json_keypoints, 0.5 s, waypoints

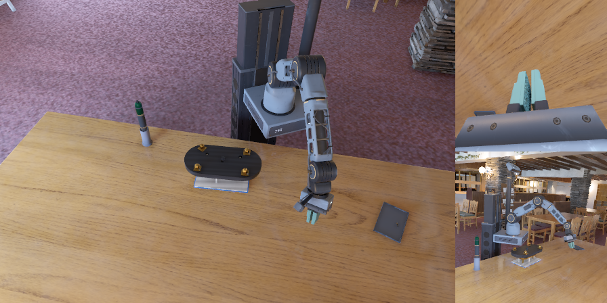R 640 -137 104, 31 -14 -94, -81 -56 -18, 6. Base. Camera 1112 -624 1088, -64 23 -73, 33 94 1
{"arm": {"points": [602.8, -121.1, 216.8, 650.6, -130.1, 106.3, 629.6, -144.8, 101.5]}, "base": [0.0, 0.0, 0.000]}

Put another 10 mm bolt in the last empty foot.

{"arm": {"points": [500.2, -266.0, 250.4, 539.0, -268.2, 136.3, 515.9, -268.7, 130.9]}}
